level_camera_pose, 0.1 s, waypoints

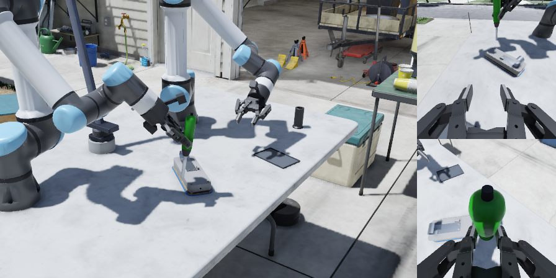R -60 560 1293, 67 73 12, 18 0 -98, 31. L 153 608 1594, -39 47 -79, -89 0 45, 50. Camera 758, 1 40 92, 100 -2 0
R485640573567573512518500402031 L538652649461547421411500545050

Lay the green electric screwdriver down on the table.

R482642566549587508517500401022 L538652648461548421411500545051
